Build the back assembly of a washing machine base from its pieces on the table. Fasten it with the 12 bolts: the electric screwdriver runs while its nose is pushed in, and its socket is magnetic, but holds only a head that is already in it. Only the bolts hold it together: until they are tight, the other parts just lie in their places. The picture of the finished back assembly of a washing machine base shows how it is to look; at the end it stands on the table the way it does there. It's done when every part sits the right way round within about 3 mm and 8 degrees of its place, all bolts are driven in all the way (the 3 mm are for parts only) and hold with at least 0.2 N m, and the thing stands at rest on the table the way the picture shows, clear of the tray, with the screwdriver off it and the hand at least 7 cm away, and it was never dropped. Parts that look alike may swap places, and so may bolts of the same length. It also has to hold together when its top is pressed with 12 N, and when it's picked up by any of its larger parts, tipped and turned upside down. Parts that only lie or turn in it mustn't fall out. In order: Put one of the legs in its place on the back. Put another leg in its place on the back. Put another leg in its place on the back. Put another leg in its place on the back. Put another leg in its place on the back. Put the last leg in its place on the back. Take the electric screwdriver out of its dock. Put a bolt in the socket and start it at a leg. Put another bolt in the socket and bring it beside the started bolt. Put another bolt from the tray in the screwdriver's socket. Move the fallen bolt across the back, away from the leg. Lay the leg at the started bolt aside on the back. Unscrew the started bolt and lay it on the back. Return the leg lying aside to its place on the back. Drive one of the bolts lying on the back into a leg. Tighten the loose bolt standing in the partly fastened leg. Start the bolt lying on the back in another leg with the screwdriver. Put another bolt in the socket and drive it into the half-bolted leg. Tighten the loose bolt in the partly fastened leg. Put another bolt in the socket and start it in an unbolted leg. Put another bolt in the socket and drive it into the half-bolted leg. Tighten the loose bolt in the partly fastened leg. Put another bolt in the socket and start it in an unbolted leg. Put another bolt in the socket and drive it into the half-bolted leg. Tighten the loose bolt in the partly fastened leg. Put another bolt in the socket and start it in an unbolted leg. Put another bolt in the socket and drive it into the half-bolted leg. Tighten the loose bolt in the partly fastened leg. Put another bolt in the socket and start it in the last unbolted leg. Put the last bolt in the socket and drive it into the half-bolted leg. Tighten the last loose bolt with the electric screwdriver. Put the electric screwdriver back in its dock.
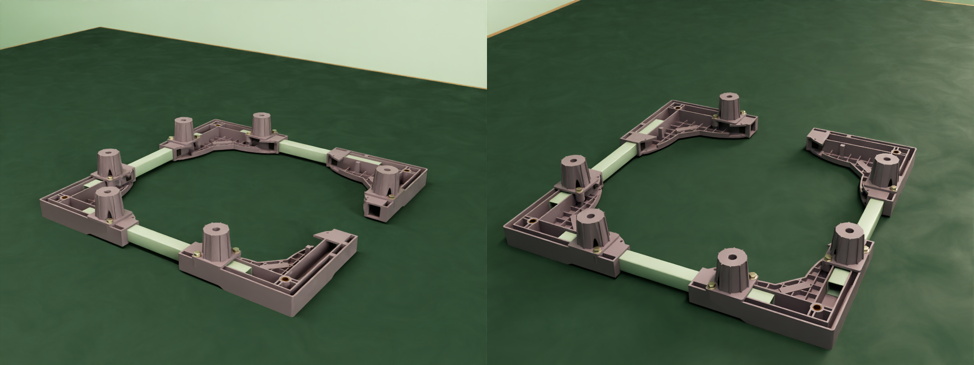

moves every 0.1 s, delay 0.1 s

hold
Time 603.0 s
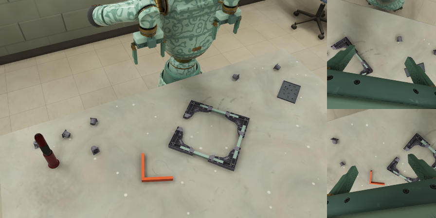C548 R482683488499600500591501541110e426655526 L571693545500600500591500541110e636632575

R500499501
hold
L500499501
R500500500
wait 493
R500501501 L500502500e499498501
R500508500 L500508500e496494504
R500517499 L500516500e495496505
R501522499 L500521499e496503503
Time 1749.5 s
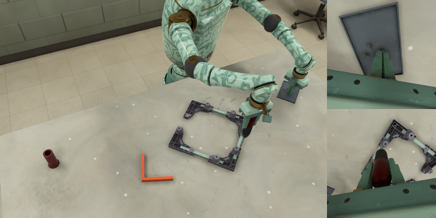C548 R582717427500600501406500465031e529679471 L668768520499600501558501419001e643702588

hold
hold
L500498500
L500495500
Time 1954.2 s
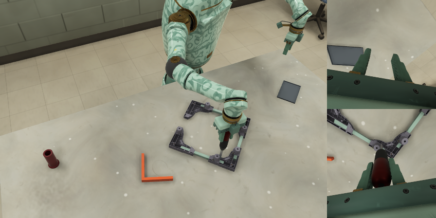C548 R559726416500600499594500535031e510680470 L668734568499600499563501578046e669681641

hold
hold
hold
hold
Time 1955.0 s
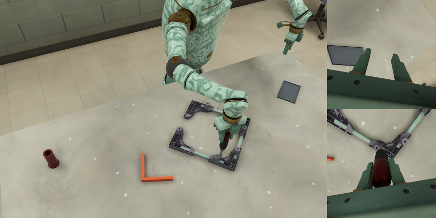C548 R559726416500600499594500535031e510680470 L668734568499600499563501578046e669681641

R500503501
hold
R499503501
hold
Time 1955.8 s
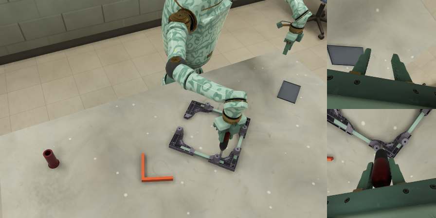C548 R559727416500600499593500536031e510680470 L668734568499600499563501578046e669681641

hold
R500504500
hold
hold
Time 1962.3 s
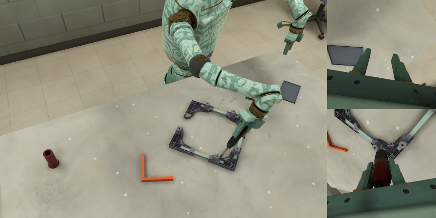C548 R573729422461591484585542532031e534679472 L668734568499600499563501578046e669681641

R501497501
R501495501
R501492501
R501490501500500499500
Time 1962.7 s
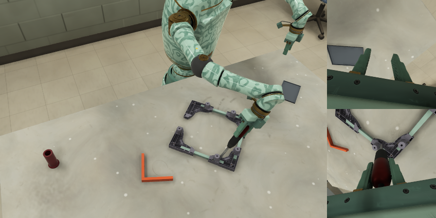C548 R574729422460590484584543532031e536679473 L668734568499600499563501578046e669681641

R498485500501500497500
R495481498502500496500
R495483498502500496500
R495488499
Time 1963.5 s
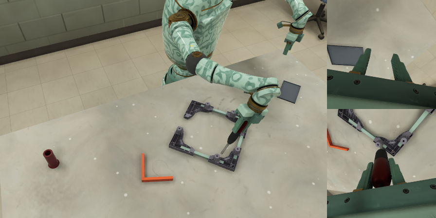C548 R570718420471595488589532534031e528675471 L668734568499600499563501578046e669681641

R465495488506500484500
R468497489505500486500
R476498492503500490500
R484499495502500494500
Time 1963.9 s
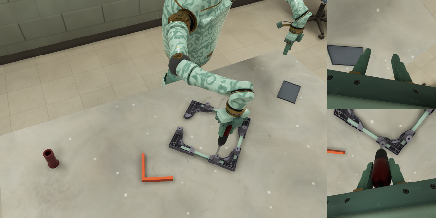C548 R555716415493600497593507536031e511676470 L668734568499600499563501578046e669681641

R492499498501500497500
hold
R499498500
R499498500500500500500
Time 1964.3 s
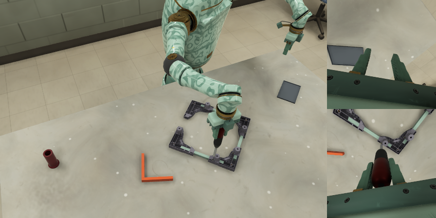C548 R551717413499600499593501536031e507676471 L668734568499600499563501578046e669681641

hold
hold
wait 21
R500499501
R500500501
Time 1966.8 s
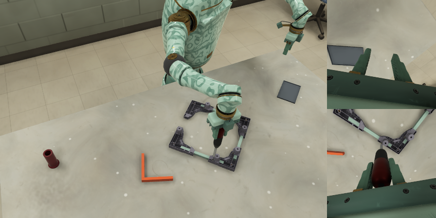C548 R551717413499600499593501536031e508676471 L668734568499600499563501578046e669681641

R499502502
R499503502
R499504501
R500504500
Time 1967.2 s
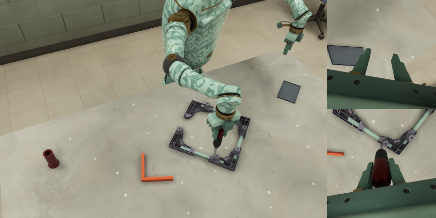C548 R551718414499600499593501536031e507677471 L668734568499600499563501578046e669681641

R500503501
R499503501
R499503501
R500503501
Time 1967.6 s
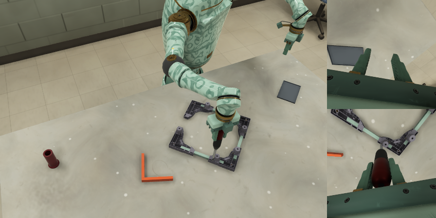C548 R551720413499600499593501536031e506678471 L668734568499600499563501578046e669681641

R500503501
R499503501
R499503501
R500503501
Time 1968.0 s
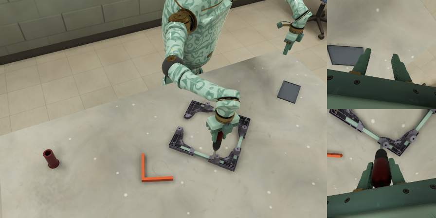C548 R551723414499600499593501536031e506679471 L668734568499600499563501578046e669681641

R500503501
R500502501
hold
R500500501
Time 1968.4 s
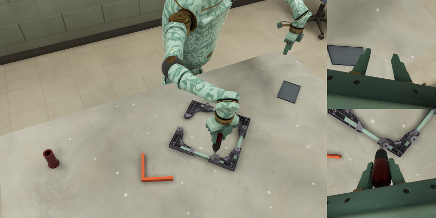C548 R551725414499600499593501536031e506680471 L668734568499600499563501578046e669681641

hold
hold
R499501501
hold
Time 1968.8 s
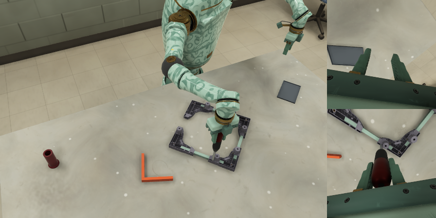C548 R551725414499600499593501536031e506680471 L668734568499600499563501578046e669681641

R499501500
hold
R500502500
hold
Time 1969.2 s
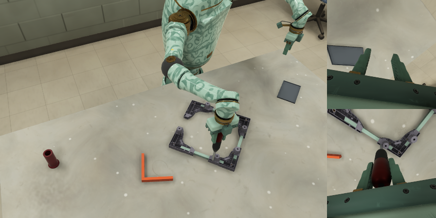C548 R551725414499600499593501536031e506680471 L668734568499600499563501578046e669681641

R500503500
R500504500
R499505500
R499505500
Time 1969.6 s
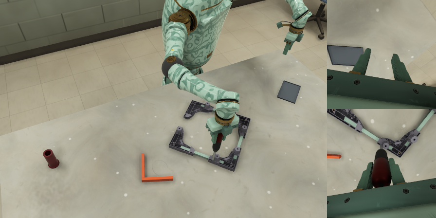C548 R551725414499600499593501536031e506680471 L668734568499600499563501578046e669681641

R499505500
R500505501
R500505500501500499500
R500505500
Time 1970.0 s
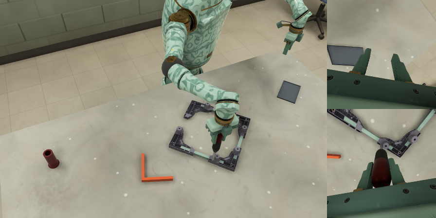C548 R551726414499600498593501536031e506680471 L668734568499600499563501578046e669681641

hold
R500504501
hold
hold
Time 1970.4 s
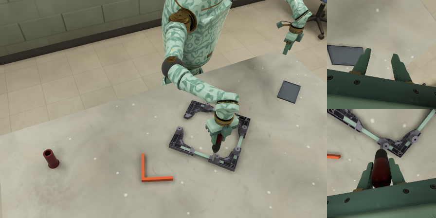C548 R551726414499600498593501536031e506681471 L668734568499600499563501578046e669681641

R500504500
hold
R500505501
hold
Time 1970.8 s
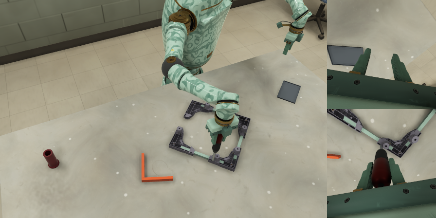C548 R551726414499600498593501536031e506681471 L668734568499600499563501578046e669681641

R500499500500500500500
R499499499
hold
hold
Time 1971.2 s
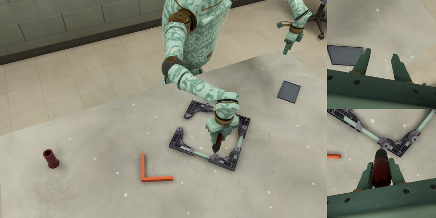C548 R551726414499600499593501536031e506680471 L668734568499600499563501578046e669681641

hold
hold
hold
hold
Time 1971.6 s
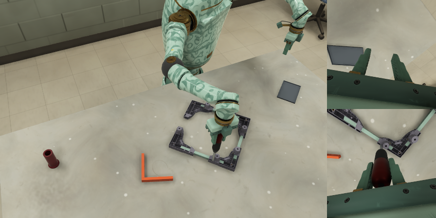C548 R551726414499600499593501536031e506680471 L668734568499600499563501578046e669681641

R500500500
R500499500
R499498499
hold
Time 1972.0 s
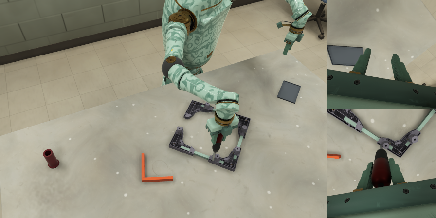C548 R551726414499600499593501536031e506680471 L668734568499600499563501578046e669681641

R500498500
hold
hold
hold
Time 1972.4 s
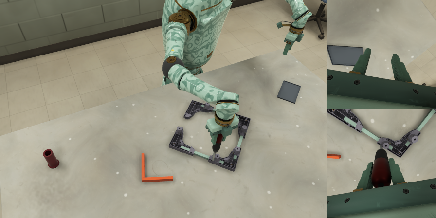C548 R551726413499600499593501536031e506680471 L668734568499600499563501578046e669681641

R499498500
hold
hold
hold
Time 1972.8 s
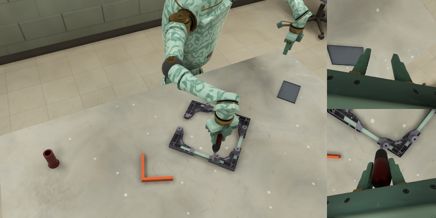C548 R551726413500600499593501536031e506680471 L668734568499600499563501578046e669681641

hold
hold
hold
hold
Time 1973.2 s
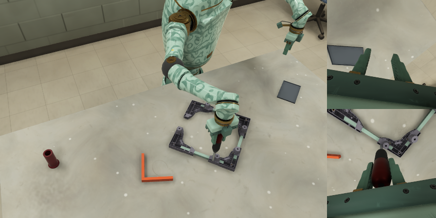C548 R551726413500600499593501536031e506680471 L668734568499600499563501578046e669681641

hold
hold
hold
hold
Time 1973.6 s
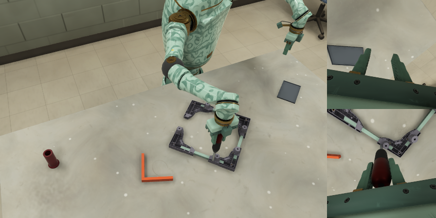C548 R551726413500600499593501536031e506680471 L668734568499600499563501578046e669681641

hold
hold
hold
hold
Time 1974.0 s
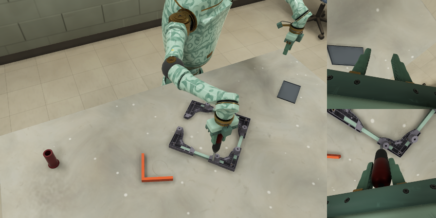C548 R551726413500600499593501536031e506680471 L668734568499600499563501578046e669681641

hold
hold
R499499501
R499500501
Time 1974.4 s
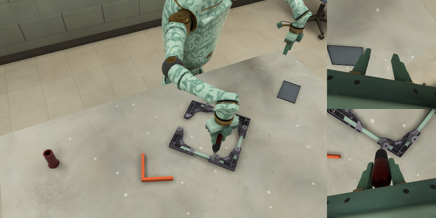C548 R551726413500600499593501536031e506680471 L668734568499600499563501578046e669681641

R499500500
R499500499
R500501499
hold
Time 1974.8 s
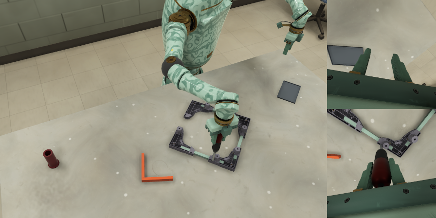C548 R551726413500600499593501536031e506680471 L668734568499600499563501578046e669681641

hold
hold
hold
R499501500
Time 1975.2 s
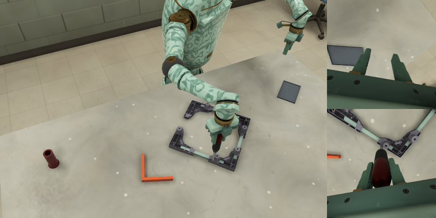C548 R551726413500600499593501536031e506680471 L668734568499600499563501578046e669681641

R499502500
R500504500
R500504500
R500504500
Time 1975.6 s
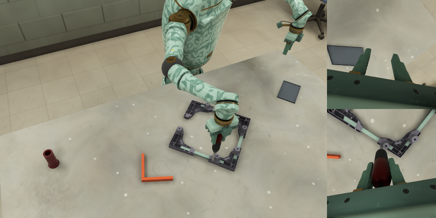C548 R551726413500600499593501536031e506681471 L668734568499600499563501578046e669681641

R499505500
hold
R499504500
hold
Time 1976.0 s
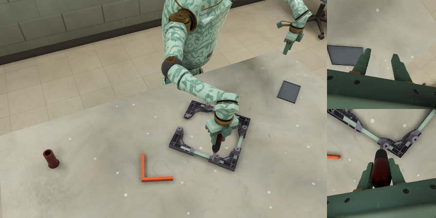C548 R551727414500600498593501536031e506681471 L668734568499600499563501578046e669681641

hold
hold
R499504499
hold
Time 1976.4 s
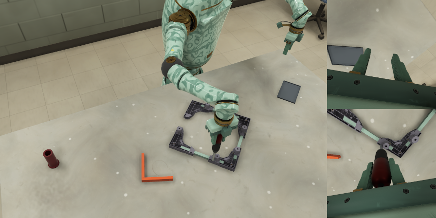C548 R551727414500600498593501536031e505681471 L668734568499600499563501578046e669681641

hold
hold
hold
hold
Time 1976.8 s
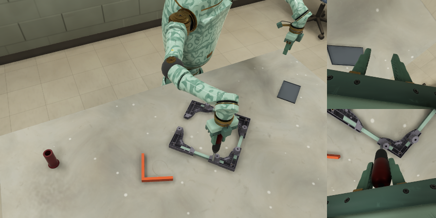C548 R551727414499600499593501537031e506681471 L668734568499600499563501578046e669681641

hold
hold
hold
hold
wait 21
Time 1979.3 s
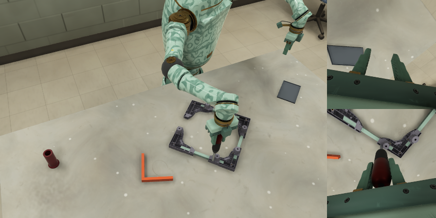C548 R551727413500600499593501536031e506681471 L668734568499600499563501578046e669681641

hold
hold
hold
hold
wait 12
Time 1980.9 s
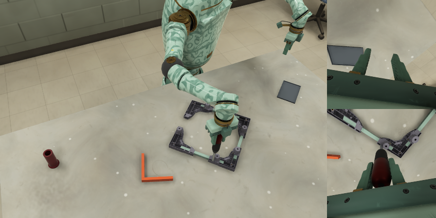C548 R551727413500600499593501536031e506681471 L668734568499600499563501578046e669681641

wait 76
R500501500
R499500500500500499500
R494501501499500496500
R489502502498500492500
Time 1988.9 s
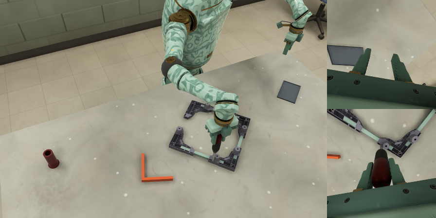C548 R550726414501600499593500536031e506681471 L668734568499600499563501578046e669681641

R485502503498500489500
R483503503498500487500
R483504503498500487500
R483505502498500488500
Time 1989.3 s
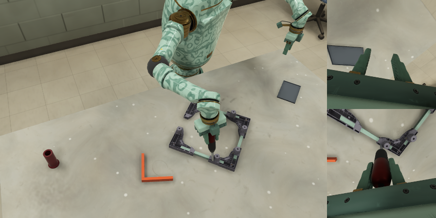C548 R544727415519598495592484536031e491682474 L668734568499600499563501578046e669681641

R484505503499500488500
R485505503498500488500
R487505503499500491500
R491504501500500494500
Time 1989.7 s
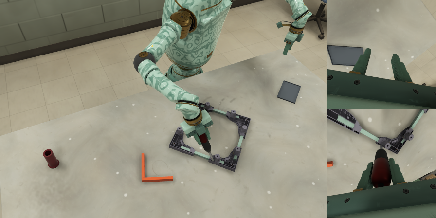C548 R537728416538592492587467537031e477681480 L667734568499600499563501578046e669681641

R495502501500500498500
R497500500500500500500
R497498500
R497496500
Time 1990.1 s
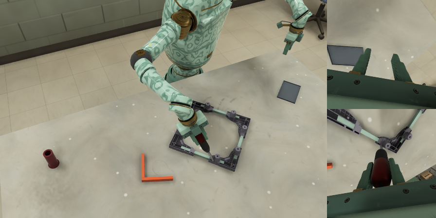C548 R535729416543590492585463538031e473681482 L668734568499600499563501578046e669681641

R498493501
R500489501500500501500
R503483500500500503500
R505480500500500505500
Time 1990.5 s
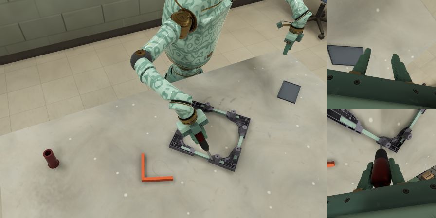C548 R535726416540591492586466538031e474681482 L668734568499600499563501578046e669681641

R504484501
R503488503500499501500
R507488509499495502500
R514486515497491503500
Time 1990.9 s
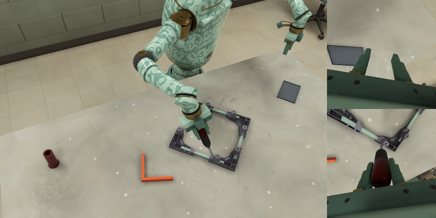C548 R537720417536593493587470539031e476680480 L668734568499600499563501578046e669681641

R522485523495486504500
R527487531495483505500
R531488535495481506500
R534489536495479506500
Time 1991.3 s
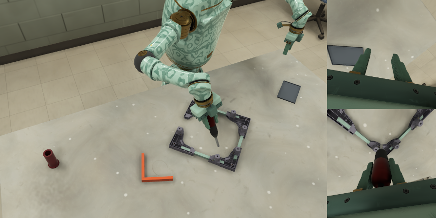C548 R547715428530595493578480559031e478680480 L668734568499600499563501578046e669681641

R535490537496479506500
R534490538496478506500
R533490537496478506500e523496491
R534490538496479506500
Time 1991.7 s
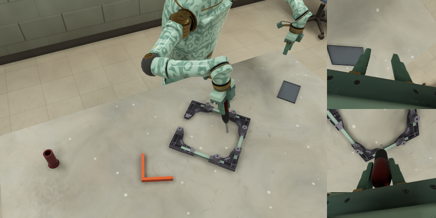C548 R561711443522597494557492582031e485680476 L668734568499600499563501578046e669681641

R534490538497479505500
R533492536498478505500
R532492535498478506500
R531492535498479506500
